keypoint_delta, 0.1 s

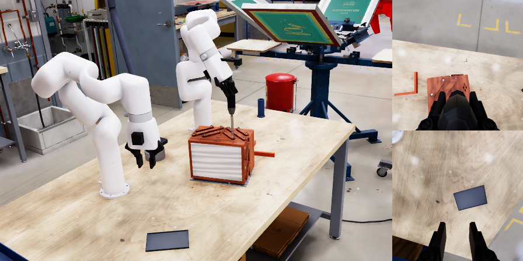R -209 617 1229, 0 100 0, 97 0 -23, 34. L 101 499 1568, 45 86 -23, -46 0 -89, 34. Camera 907, -3 39 92, 100 7 0

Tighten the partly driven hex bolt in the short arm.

L500506500516500531484500469
